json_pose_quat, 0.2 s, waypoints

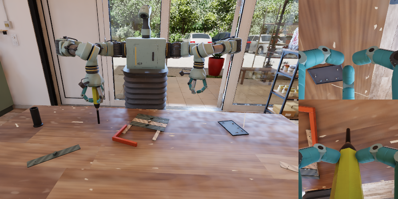R 531 -240 176, -1 2 -100, -71 -71 -1, 25, tips 0 -21 132, 18 10 132, -18 10 132. L 370 291 174, 0 0 -100, -88 -47 0, 15, tips 0 15 132, 13 -8 133, -14 -8 133. Base. Camera 1296 18 511, -92 0 -38, 0 100 2
{"right": {"position": [0.531, -0.240, 0.176], "rotation": [0.006, -0.924, 0.382, 0.007], "gripper": 0.025, "thumb": [0.000, -0.021, 0.132], "index": [0.018, 0.010, 0.132], "middle": [-0.018, 0.010, 0.132]}, "left": {"position": [0.370, 0.291, 0.174], "rotation": [0.001, -0.857, 0.516, 0.000], "gripper": 0.015, "thumb": [0.000, 0.015, 0.132], "index": [0.013, -0.008, 0.133], "middle": [-0.014, -0.008, 0.133]}, "base": [0.000, 0.000, 0.000]}

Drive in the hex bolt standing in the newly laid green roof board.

{"right": {"position": [0.529, -0.236, 0.179], "rotation": [0.004, -0.924, 0.382, 0.005], "gripper": 0.010, "thumb": [0.000, -0.012, 0.127], "index": [0.005, 0.002, 0.124], "middle": [-0.004, 0.003, 0.123]}, "left": {"position": [0.368, 0.295, 0.173], "rotation": [-0.001, -0.857, 0.516, -0.003]}, "base": [-0.024, 0.042, 0.044]}
